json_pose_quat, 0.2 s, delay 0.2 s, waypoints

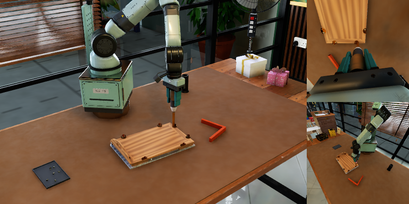R 347 -165 154, 0 0 -100, -76 65 0, 37. Camera 485 -1601 875, -14 88 -45, 99 15 -2
{"arm": {"position": [0.347, -0.165, 0.154], "rotation": [0.002, 0.417, -0.909, -0.001], "gripper": 0.037}}

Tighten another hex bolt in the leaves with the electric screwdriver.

{"arm": {"position": [0.346, -0.164, 0.170], "rotation": [0.002, 0.436, -0.900, -0.001], "gripper": 0.000}}
